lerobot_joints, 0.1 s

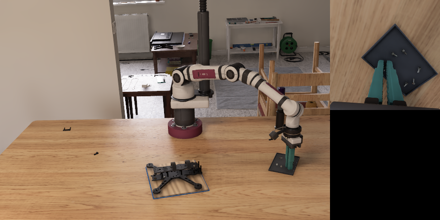R joints -50 71 45 -21 75 -79, 355 429 15, 0 0 -100, -95 -31 0, 6. Camera 1703 94 830, -92 -10 -38, -9 99 -6
{"j1.pos": -50.4, "j2.pos": 71.4, "j3.pos": 45.3, "j4.pos": -21.0, "j5.pos": 74.7, "j6.pos": -78.6, "grip.pos": 7}

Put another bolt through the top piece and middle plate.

{"j1.pos": -50.4, "j2.pos": 70.9, "j3.pos": 45.9, "j4.pos": -21.0, "j5.pos": 74.7, "j6.pos": -78.6, "grip.pos": 0}
